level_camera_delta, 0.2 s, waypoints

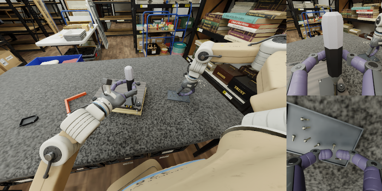R 278 474 457, 1 100 8, 100 -1 9, 5, tips 0 -11 130, 0 11 131. L -60 262 329, 43 12 90, 90 -1 -43, 25, tips 0 21 145, 0 -21 146. Base. Head -29 46. Camera 1255, 0 72 70, 100 0 0

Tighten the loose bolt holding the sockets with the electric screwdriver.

R500500500500499501499t500500500i500499500 L500501500499500499486t500470485i500543475
